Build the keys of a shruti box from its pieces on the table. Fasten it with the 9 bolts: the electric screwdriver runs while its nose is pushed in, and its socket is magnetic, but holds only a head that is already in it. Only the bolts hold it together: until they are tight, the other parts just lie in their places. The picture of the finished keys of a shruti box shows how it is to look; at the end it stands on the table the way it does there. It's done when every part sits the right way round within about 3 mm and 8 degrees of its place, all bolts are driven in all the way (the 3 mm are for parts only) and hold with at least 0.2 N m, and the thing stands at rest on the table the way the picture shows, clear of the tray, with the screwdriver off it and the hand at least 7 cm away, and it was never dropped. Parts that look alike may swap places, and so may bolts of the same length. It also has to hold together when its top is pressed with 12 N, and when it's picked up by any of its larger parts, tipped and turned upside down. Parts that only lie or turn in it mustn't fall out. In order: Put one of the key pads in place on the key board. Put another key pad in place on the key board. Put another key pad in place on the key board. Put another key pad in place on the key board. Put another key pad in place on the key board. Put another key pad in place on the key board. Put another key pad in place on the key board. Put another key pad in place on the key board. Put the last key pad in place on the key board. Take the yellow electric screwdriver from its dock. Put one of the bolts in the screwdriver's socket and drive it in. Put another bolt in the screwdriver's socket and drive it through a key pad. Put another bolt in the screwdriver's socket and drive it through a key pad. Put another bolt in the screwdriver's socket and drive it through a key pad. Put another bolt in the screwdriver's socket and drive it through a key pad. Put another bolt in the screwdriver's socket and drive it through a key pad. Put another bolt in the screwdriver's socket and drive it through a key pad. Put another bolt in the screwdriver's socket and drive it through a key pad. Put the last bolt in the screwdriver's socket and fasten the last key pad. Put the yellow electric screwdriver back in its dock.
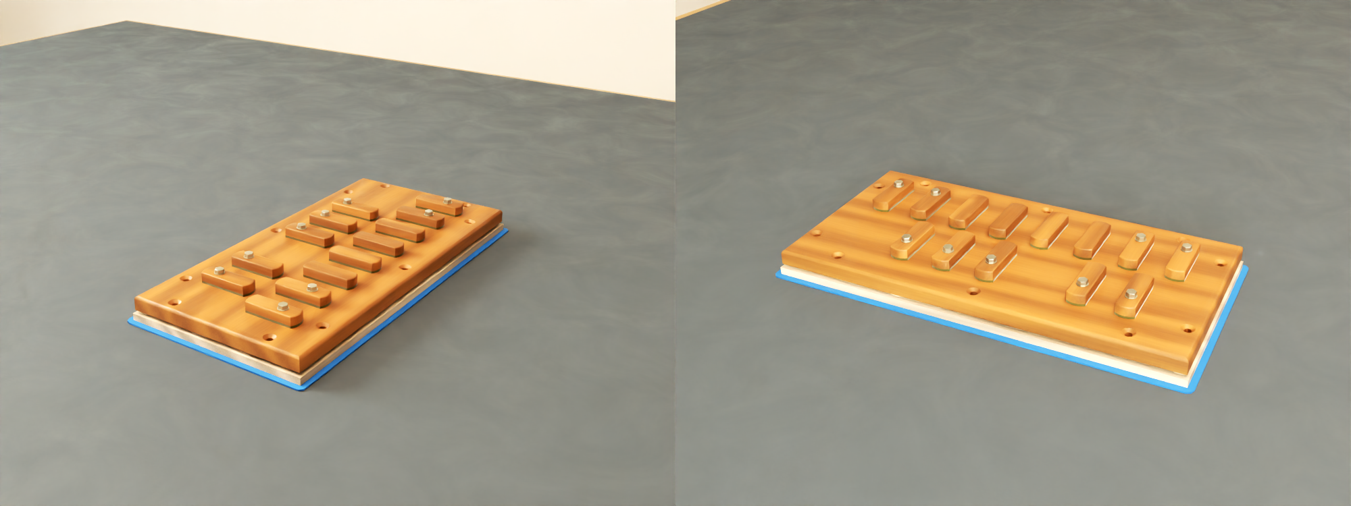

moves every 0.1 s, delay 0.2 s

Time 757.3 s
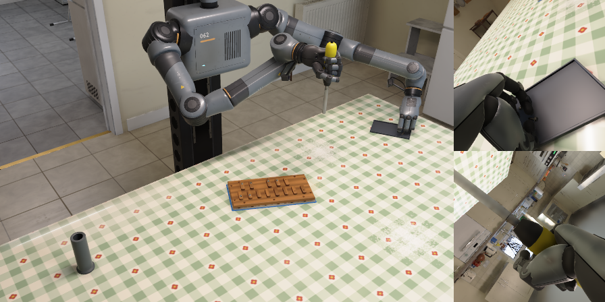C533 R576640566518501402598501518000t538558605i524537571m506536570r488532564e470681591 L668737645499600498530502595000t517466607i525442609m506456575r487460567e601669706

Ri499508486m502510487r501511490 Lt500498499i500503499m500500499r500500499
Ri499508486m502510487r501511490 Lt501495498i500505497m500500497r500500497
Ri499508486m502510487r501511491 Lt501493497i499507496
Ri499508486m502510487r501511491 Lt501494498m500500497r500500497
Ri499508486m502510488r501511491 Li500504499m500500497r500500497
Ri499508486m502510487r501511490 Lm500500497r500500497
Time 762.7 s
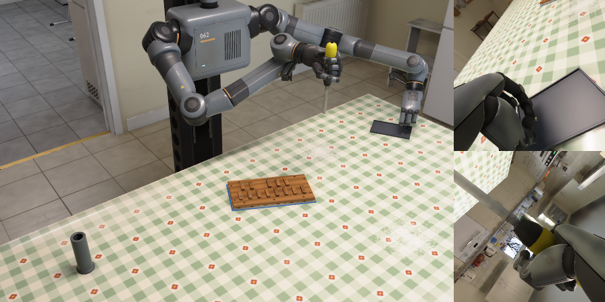C533 R576640566518501402598501518000t538558605i524537571m506536570r488532564e470681591 L668731645499600498530502595000t518460607i524448608m506456569r487459561e601667709

Ri499508486m502510487r501511491 L482468489501499501500
Ri499508486m502510487r501511491 L478463486502498502500t501499500
Ri499508486m502510487r501511491 L473464481505496505500
Ri499508486m502510487r501511490 L469469476509493509500
Ri499508486m502510487r501511490 L467478473512489514500e506489487
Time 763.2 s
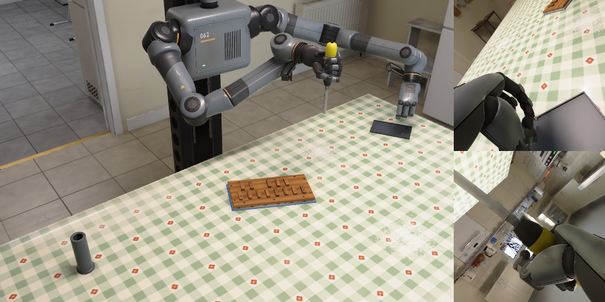C533 R576640566518501402598501518000t538558605i524537571m506536570r488532564e470681591 L660717640497600501528500596000t518460607i524448608m506456569r487459561e601662717

Ri499508486m502510487r501511490 L466486472515486517500
Ri499508486m502510487r501511490 L466492472515485520500
Ri499508486m502510487r501511490 L466497472515484521500
Ri499508486m502510487r501511490 L466500474514484523500
Ri499508486m502510487r501511491 L466501476512484523500
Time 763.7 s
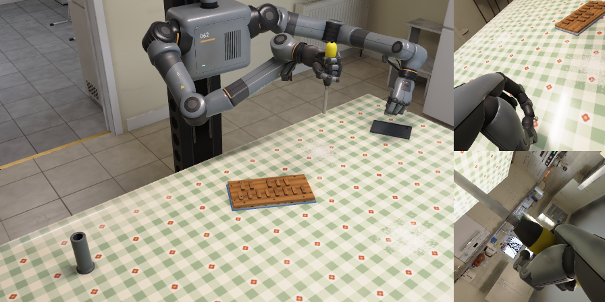C533 R576640566518501402598501518000t538558605i524537571m506536570r488532564e470681591 L640708627466592521509481598000t518460607i524448608m506456569r487459561e603660706

Ri499508486m502510487r501511491 L467501477510484524500i500503497
Ri499508486m502510487r501511491 L469501476509484524500
Ri499508486m502510487r501511490 L468501476508484525500
Ri499508486m502510487r501511490 L466501477506484525500t500499500
Ri499508486m502510487r501511490 L466502478505484526500
